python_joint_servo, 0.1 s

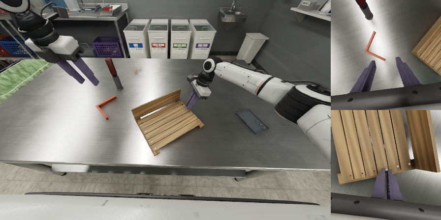R joints 77 22 -85 56 94 -78 -72, 580 -121 36, -5 25 -97, 97 25 1, 6. L joints 99 60 -81 96 91 -96 26, 514 329 255, 20 -4 -98, -17 -98 1, 56. Torso joints 326. Base. Head 2 51. Camera 146 2 529, 63 2 -78, 3 -100 0
right.servo_j([1.342, 0.380, -1.484, 0.982, 1.637, -1.362, -1.257])
right.gripper.move(0.006)
left.servo_j([1.728, 1.038, -1.408, 1.668, 1.592, -1.672, 0.461])
left.gripper.move(0.056)
torso.move(0.326)
base.move(0.000, 0.000, 0.000)
head.move(0.029, 0.888)

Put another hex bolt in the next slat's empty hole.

right.servo_j([1.346, 0.382, -1.484, 0.990, 1.636, -1.367, -1.250])
right.gripper.move(0.000)
head.move(0.028, 0.888)
